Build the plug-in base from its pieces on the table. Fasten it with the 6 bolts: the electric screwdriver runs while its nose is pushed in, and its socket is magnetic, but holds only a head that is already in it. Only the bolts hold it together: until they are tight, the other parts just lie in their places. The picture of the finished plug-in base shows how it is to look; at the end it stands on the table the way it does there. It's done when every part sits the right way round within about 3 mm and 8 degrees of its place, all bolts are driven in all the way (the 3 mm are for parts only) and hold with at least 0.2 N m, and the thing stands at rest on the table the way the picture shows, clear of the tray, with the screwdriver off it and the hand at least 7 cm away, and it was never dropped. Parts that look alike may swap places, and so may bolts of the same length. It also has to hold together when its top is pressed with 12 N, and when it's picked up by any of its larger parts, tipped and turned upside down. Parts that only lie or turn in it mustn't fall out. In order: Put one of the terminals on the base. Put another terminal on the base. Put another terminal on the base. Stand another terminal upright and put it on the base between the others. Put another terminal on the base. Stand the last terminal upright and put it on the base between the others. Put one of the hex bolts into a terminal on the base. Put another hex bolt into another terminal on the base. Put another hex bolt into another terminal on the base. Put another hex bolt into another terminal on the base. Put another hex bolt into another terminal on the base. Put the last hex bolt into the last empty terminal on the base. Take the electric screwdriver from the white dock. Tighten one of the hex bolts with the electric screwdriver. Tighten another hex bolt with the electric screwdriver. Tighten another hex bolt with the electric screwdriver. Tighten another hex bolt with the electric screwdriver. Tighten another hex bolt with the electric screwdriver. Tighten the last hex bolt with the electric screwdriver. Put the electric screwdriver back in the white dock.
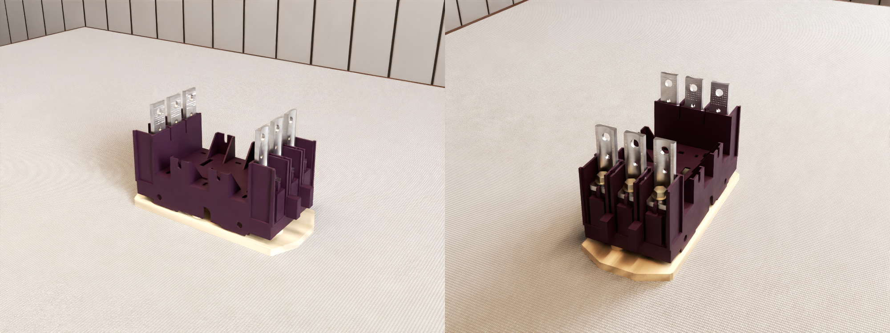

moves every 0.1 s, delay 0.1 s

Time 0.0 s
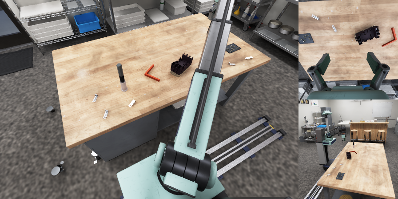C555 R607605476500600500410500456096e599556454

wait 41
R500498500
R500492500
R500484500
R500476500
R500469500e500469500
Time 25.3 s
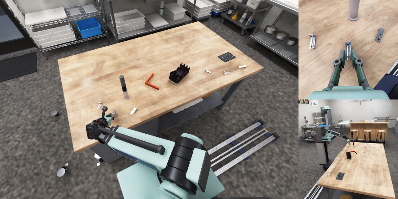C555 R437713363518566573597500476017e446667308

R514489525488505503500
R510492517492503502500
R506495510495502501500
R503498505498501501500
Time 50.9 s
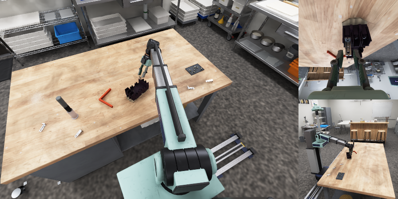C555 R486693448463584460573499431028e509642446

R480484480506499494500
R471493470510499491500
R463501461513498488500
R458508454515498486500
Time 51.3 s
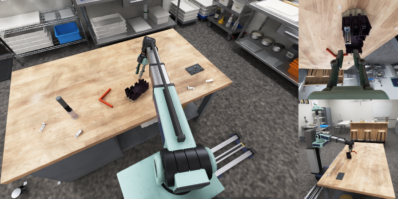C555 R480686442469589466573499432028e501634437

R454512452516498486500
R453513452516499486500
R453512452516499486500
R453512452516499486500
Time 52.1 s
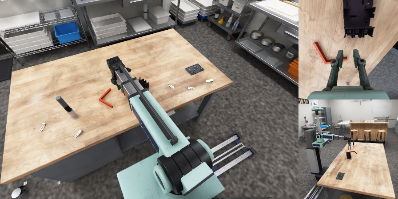C555 R448694409503600501575499434029e460635387

R454512451517498487500
R454513451517498487500
R453513450516499487500
R453514450516499487500
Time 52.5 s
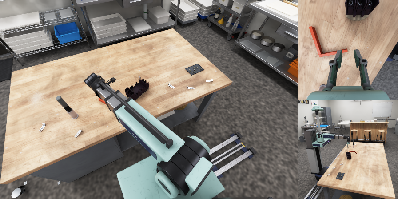C555 R433698392519596522577500436034e439641362

R453514450516499487500
R454514451516498486500
R453514451517498486500
R453514451517498487500
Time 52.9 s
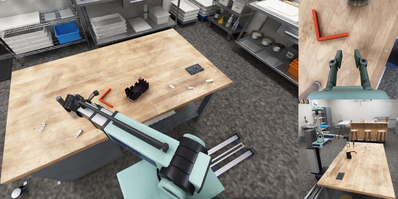C555 R416703375533585541578500437034e418650339

R454515451517498487500
R454515452516499487500
R454515452516499487500
R455514454516499487500
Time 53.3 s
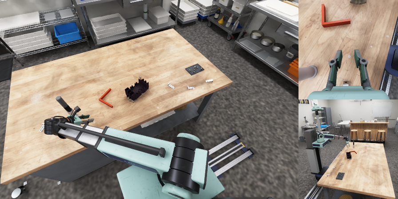C555 R400708358545568558579500439034e398663317

R458515456516499488500
R464514462513499490500
R472513470510499492500
R482510480507499495500
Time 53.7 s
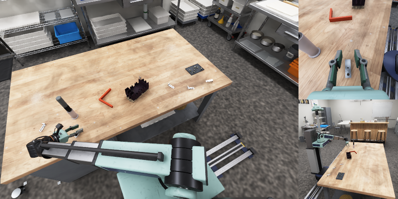C555 R386713343552549570580500440034e379677299

R490508489504500497500
hold
hold
hold
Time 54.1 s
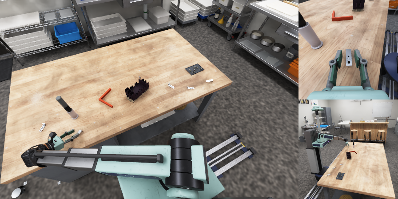C555 R381716337554542573580500440034e373683293

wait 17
R500501499
R499502499
R499504498
R499505498
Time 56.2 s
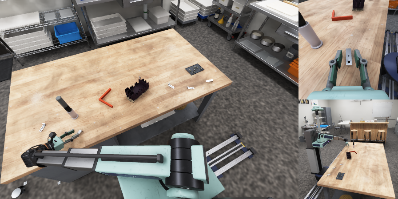C555 R381716337554542573580500440034e373684293

R499506498
R499507499
R499507499
R500507499
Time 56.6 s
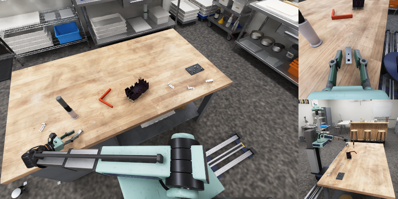C555 R380718337554542573580500440034e372685292

R500507500
R500507500
R500506500
R500504500
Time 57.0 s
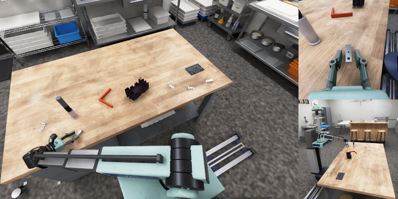C555 R380721336554542573580500440034e372688292

R500503500
R500503500
R500503500
R500504500
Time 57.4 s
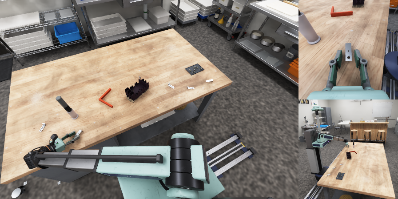C555 R380722336554542573580500440034e372689292

R500504500
R500500500
hold
hold
hold
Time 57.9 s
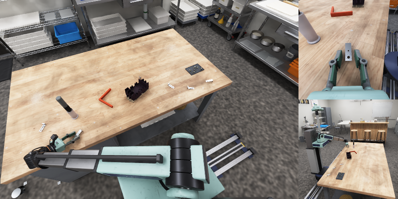C555 R380722336554542573580500440034e372689292

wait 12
R500500500500500500466
hold
hold
hold
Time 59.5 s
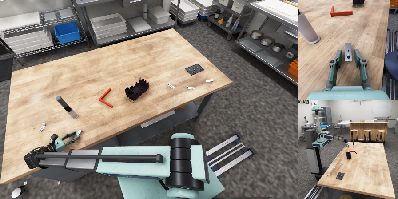C555 R380722336554542573580500440027e372689292

hold
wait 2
R500499500
R500497501
R503493504498500501500
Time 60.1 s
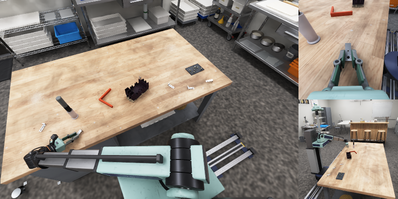C555 R380722336554542573580500440017e372689292

R508489508496500503500
R515487515493500506500
R522485522490501508500
R528484529486501511500
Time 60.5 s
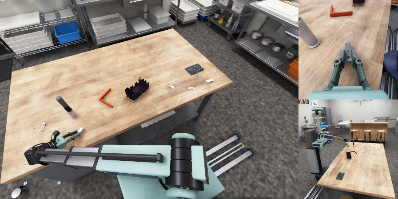C555 R383718340552548570580500440017e375684295

R532483534483501512500
R535484537482501514500
R536484538482501514500
R536485538482501515500
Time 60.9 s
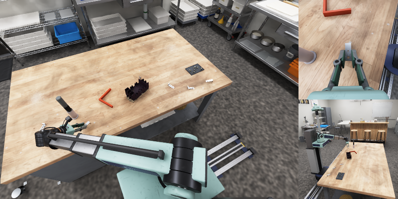C555 R394713351545568558579500439017e389669310

R536484538482501514500
R536484538483501514500
R536484538483501514500
R536484538483501515500
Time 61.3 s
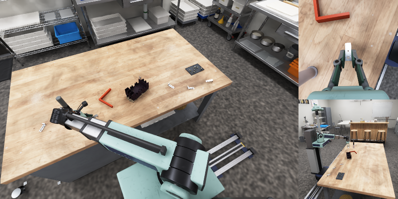C555 R408707366530587538578500438017e412652334

R537484538482502515500
R537484538483502515500
R536485538483501515500
R536485537483501515500
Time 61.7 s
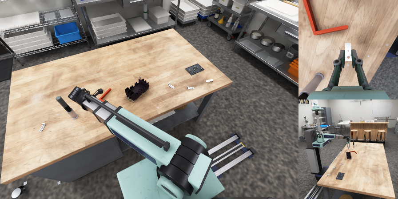C555 R421702379514598517577500436017e432643354

R537486538483501514500
R537486538483502514500
R538487538483501515500
R537487538483501515500
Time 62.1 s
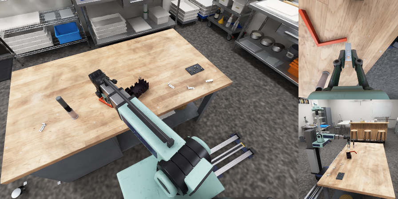C555 R433697392497600496576500435017e451638375

R537487539482501515500
R537487539482502515500
R537488539482502515500
R537488538483501515500
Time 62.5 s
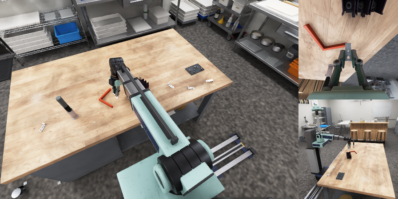C555 R446692406478594475575500434017e469636397

R537489538483501515500
R534490536484501514500
R531492532485501513500
R525496525489501511500
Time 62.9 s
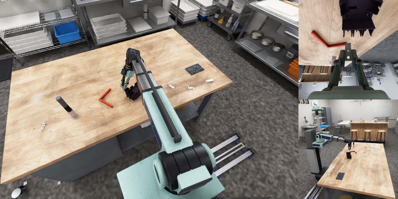C555 R457689417464584460574500433017e483638414

R518500519492501508500
R511503511495500504500
R505504506
R501504501
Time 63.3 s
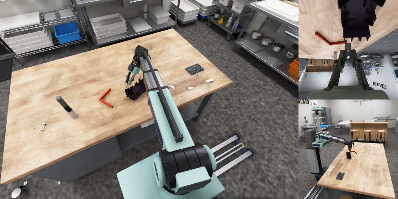C555 R463689423457576452574500432017e493642426

R500502500500500500500
hold
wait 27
R500501500
R500502499
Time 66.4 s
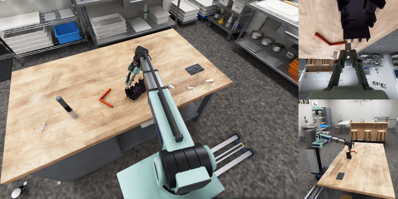C555 R463690423457576452574499432017e493643426

R500503499502501499500
R500504499503501498500
R500505499503501498500
R499505500503500497500
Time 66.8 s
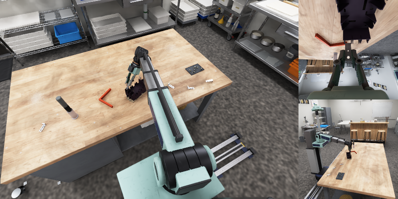C555 R463691423457578454573500432017e493644425

R499506499503500497500
R499506499504500497500
R500506499503500497500
R500506500503500498500
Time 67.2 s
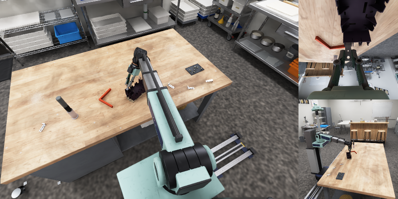C555 R463693423460581457573500432017e491644423

R501505501
R502505502501500499500
R502504502
R502504502
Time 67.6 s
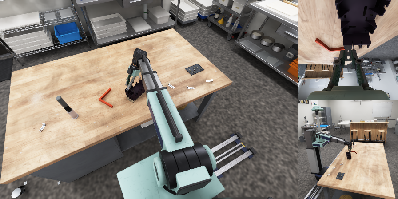C555 R463695423461582458573500432017e491645422

R502503501
hold
R502501500
hold
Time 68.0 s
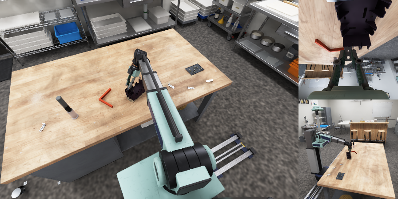C555 R463696423461582458573500432017e491646423

R501501501
R499501502
hold
hold
R501500501
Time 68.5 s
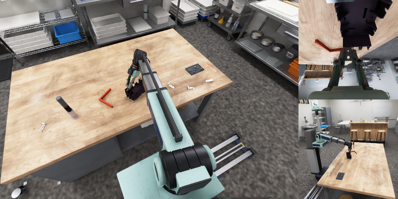C555 R463696423461582458573500432017e491646423

R502500500
R502501500
hold
R501501501
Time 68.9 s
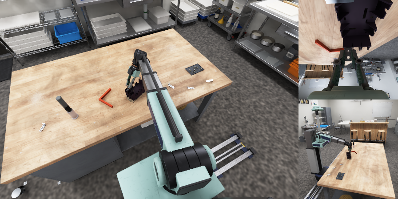C555 R463696423461582458573500432017e491646423

R500501502
hold
R501501501
R501502500
R501503500
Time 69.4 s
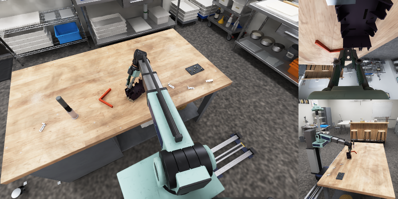C555 R463697423461582458573500432017e491646423

R501505500500500500500
R501505500
R501506500
R501505500
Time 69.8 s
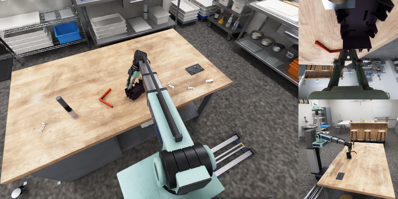C555 R463698423461582458573500432017e492648423

R500500500500500500500
R500500500
hold
hold
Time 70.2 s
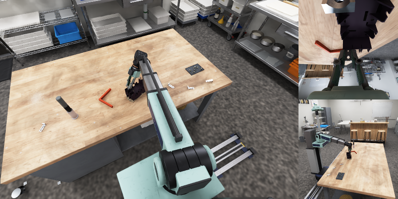C555 R463698423460582458573500432017e492648423

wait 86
R500500500500500499515
R500500500500500499511
hold
hold
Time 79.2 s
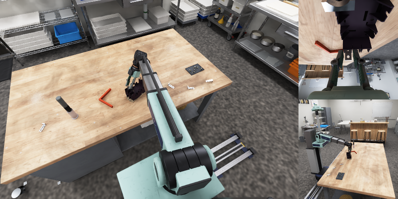C555 R463698423461582458573500432028e492648423

R500499500
R500497500
R500493499
R500487499
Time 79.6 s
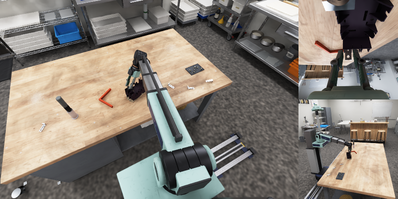C555 R463698423461582458573500432028e492647423

R497480498501500499500
R492472496502499498500
R485464492503498497500
R478458488505497495500
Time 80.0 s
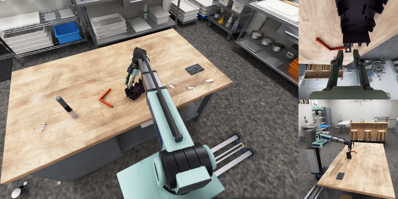C555 R462692423462583459573500432028e490642422

R471454484507497494500
R465452482509496493500
R460453480510496492500
R456456479510495491500
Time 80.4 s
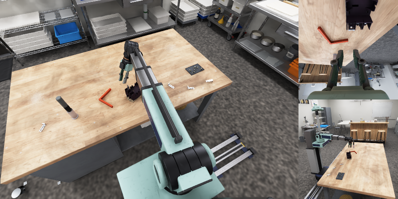C555 R454676418469588464576500435028e479626415

R453460477511495491500
R451464476512495491500
R449467474513495491500
R447471472514494490500
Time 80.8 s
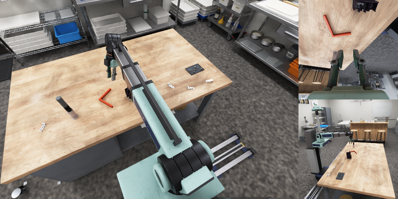C555 R438662410481595475579500439028e460610402

R445474471514494490500
R443478470515494490500
R442482470516494490506
R441487469516494490500
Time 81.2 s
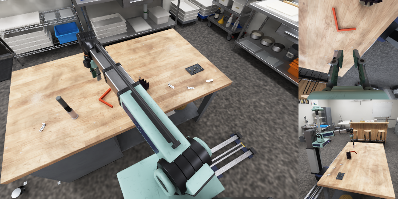C555 R419652401494599491583500445028e438600386

R441491468516493490500
R441496468516493491500
R441502469517493491500
R441507469517494492500
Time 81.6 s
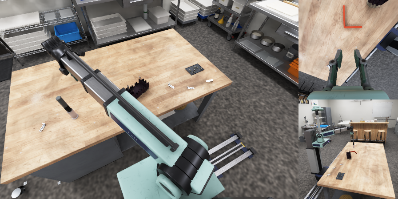C555 R399649390507599511588500452034e414597368

R442512469517494492500
R443516469517494492500
R444521469517493492500
R445525470517493493500
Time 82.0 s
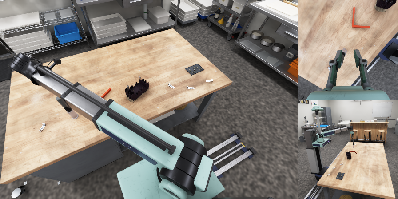C555 R379652379515594532591500458034e392602349

R446530471517493494500
R448534472517494494500
R450537473516494495500
R452540474515495495500
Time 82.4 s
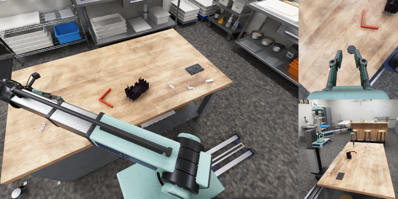C555 R358663368519582554594500467034e368620327

R453542475515495496500
R455545475514495496500
R456546476514494496500
R458548477514495496500
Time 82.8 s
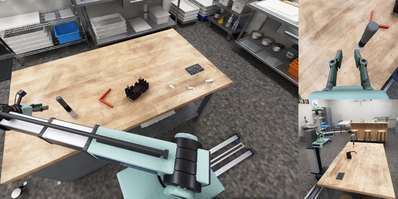C555 R342678359520570569596500472034e353639312

R460549478513495497500
R462552479512496497500
R465553481511496497500
R468553484510496498500
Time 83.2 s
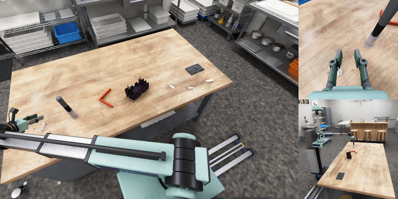C555 R330693352518559579597500477034e343655303

R472550486508496498500
R479542490506497499500
R485532493505498499500
R492521495
